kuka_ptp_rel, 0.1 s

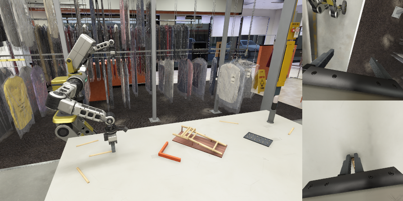R joints 68 100 -94 99 90 -64 -5, 278 -544 12, 1 0 -100, 7 -100 0, 11. L joints -7 128 23 79 127 -108 6, 361 439 416, 0 0 -100, -1 100 0, 110. Torso joints 343. Base. Camera 294 -1431 630, 23 91 -34, 97 -25 -2

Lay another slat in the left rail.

R: PTP_REL {A1 0.11, A2 0.45, A3 0.38, A4 0.48, A5 0.01, A6 -0.48, A7 0.04}
R: GRIP(8.0)
